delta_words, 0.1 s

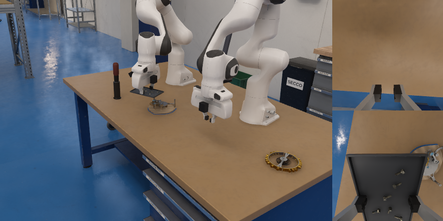R -88 549 1511, 0 100 1, 52 -1 85, 70. L 194 562 1201, 0 100 0, 64 0 -77, 20. Camera 713, 1 40 92, 100 -2 0

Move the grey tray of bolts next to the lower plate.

R right 39 down 21 near 31 tipaway 0 open 9 L right 0 tipaway 0
